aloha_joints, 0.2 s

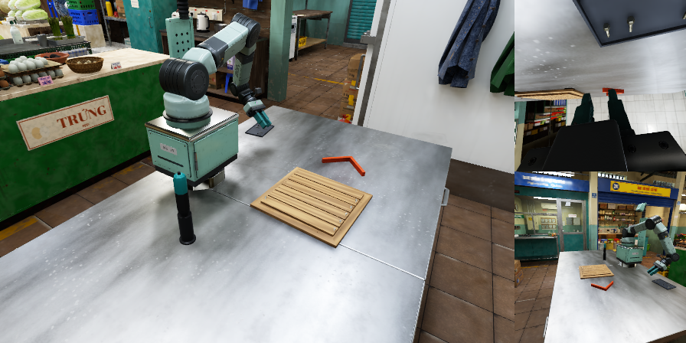R joints -90 68 22 92 -68 79 -22, 39 423 78, 78 -15 -60, 10 99 -11, 25. Camera 711 -725 649, -45 72 -53, 84 54 2
[-1.575, 1.188, 0.378, 1.609, -1.193, 1.378, -0.383, 0.27]

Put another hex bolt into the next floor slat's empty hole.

[-1.695, 1.274, 0.361, 1.480, -1.202, 1.472, -0.408, 0.27]
